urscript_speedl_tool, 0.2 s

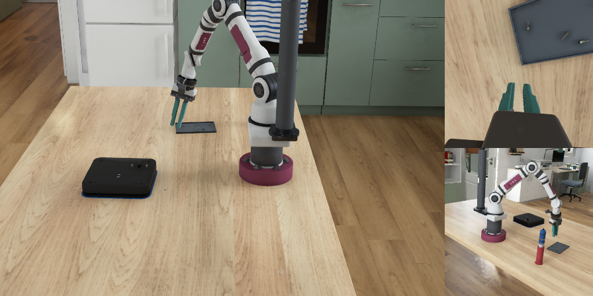R -156 840 2097, -25 97 -6, 95 23 -23, 13. Camera 893, 0 41 91, 100 -1 0

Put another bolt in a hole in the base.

speedl(in_tool([0.215, -0.003, -0.001, -0.47, 0.44, -0.42]), a=5)
rq_move(213)
